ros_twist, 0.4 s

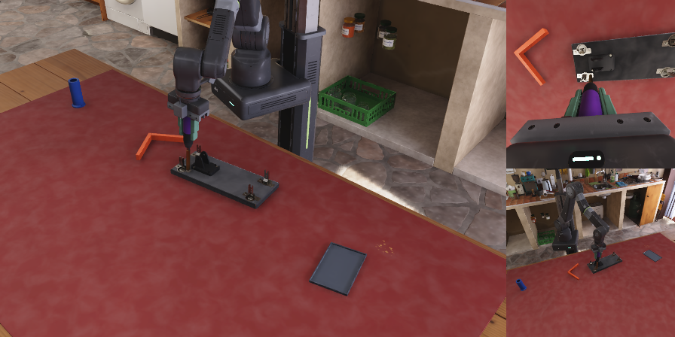R 458 349 155, 4 -8 -100, -46 88 -9, 30. Base. Camera 934 1577 971, -40 -71 -59, -87 49 0

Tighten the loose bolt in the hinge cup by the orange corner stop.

twist: {linear: {x: 0.013, y: -0.025, z: 0.002}, angular: {x: 0.22, y: 0.12, z: 0.00}}
gripper: {position: 0.000}
cmd_vel: {linear: {x: 0.000, y: 0.000}, angular: {z: 0.000}}
